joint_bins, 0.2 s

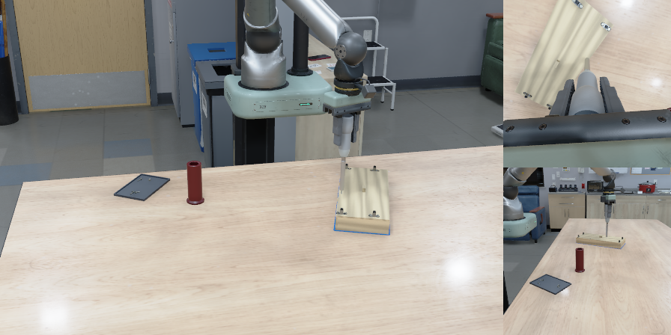R joints 19 47 42 89 -35 58 14, 608 87 207, 0 0 -100, 33 -95 0, 35. Torso joints 564. Base. Camera 2040 -420 771, -90 17 -39, 19 98 0

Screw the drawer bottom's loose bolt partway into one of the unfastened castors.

129 125 130 130 128 129 132 58 128 128 128 128
